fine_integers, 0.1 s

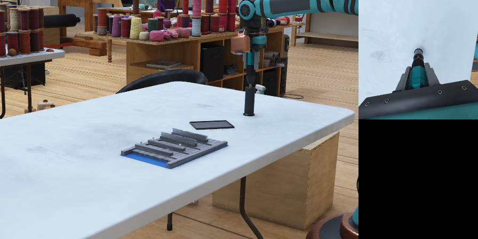R 656 -131 201, -1 -6 -100, -100 -5 1, 33. Base. Camera -408 1958 572, 54 -80 -25, -83 -56 2
65559,-13095,20069,22415,-21267,582,3347,0,0,0

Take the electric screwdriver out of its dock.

65587,-13065,25149,22404,-21262,581,2348,5,-12,-3
